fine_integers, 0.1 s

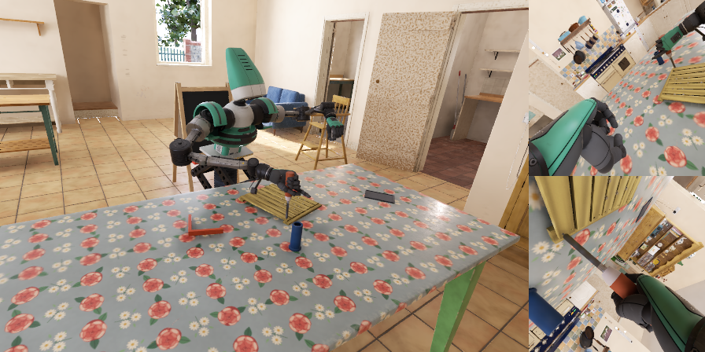R 714 -274 927, 94 -33 -9, 31 93 -18, 0, tips 33 78 95, 29 110 121, 5 34 71, -9 30 68, -21 28 66. L 550 241 1009, 22 -14 -96, -79 55 -26, 3, tips 18 -34 107, 18 -60 108, 6 -43 74, -10 -40 66, -21 -39 59. Base. Camera 1310 -1151 1424, -61 69 -38, 73 68 6
71430,-27422,92747,1305,16730,-3924,0,3304,7767,9533,2914,11007,12145,530,3411,7110,-912,2970,6782,-2111,2824,6593,55038,24058,100863,-13857,26526,-3500,312,1772,-3359,10669,1840,-6025,10763,625,-4317,7397,-1003,-4012,6620,-2122,-3908,5934,0,0,0

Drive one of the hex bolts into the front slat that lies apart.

71452,-27421,92003,1310,16744,-3922,0,3207,8167,9132,2840,10992,12193,529,4413,5509,-1001,4167,4877,-2260,4046,4634,55141,24043,100828,-13864,26534,-3492,266,1775,-3365,10669,1831,-5958,10746,621,-4361,7379,-1003,-4011,6630,-2119,-3907,5942,2,-14,2
